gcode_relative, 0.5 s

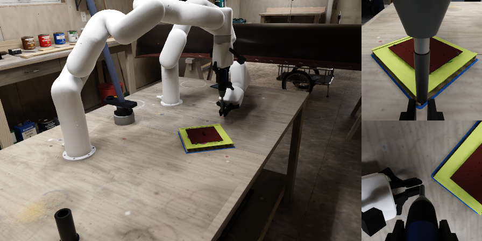R 440 182 231, 0 1 -100, -16 -99 -1, 36. L 441 208 61, 1 -94 -35, -100 -1 0, 12. Camera 950 -951 555, -50 77 -39, 85 53 -4

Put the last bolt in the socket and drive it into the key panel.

T1 G91 G1 X-4.4 Y-23.3 Z9.1 A0.0 B0.0 C0.0 S20.0
